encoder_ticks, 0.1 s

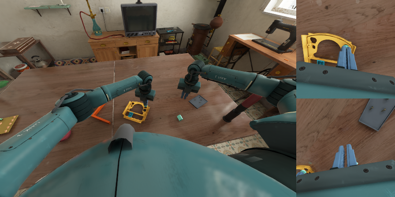R joints 63 58 -76 96 -105 82 68, 459 -318 89, 0 0 -100, -51 -86 0, 8. L joints 66 -5 -84 58 -115 83 32, 484 -73 47, 1 0 -100, -51 -86 0, 1. Torso joints 406. Base. Camera 104 -15 568, 62 -12 -77, -20 -98 0
2762,2710,1183,3140,854,2984,2818,8,2797,1992,1088,2705,742,2996,2412,1,406,0,0,2048

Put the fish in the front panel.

2762,2710,1183,3140,854,2985,2818,9,2795,1993,1087,2706,741,2994,2413,0,406,0,0,2048
